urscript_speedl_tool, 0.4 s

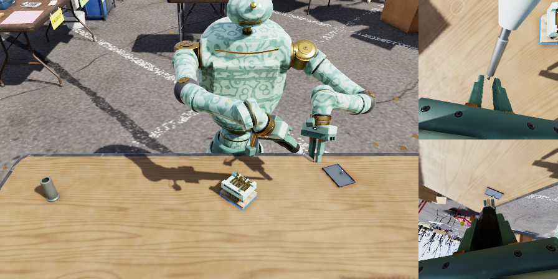R 248 647 780, 68 70 23, -65 41 64, 33. L 370 756 830, -7 88 -47, -60 34 73, 18. Base. Camera 1695, 0 63 78, 100 0 0

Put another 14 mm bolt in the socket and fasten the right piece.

speedl(in_tool([0.008, 0.070, -0.073, -0.12, 0.19, -0.01]), a=5) # right
rq_move(254) # right
speedl(in_tool([0.001, -0.001, -0.110, -0.01, -0.01, -0.01]), a=5) # left
rq_move(207) # left
set_base([0.000, 0.000, 0.000])
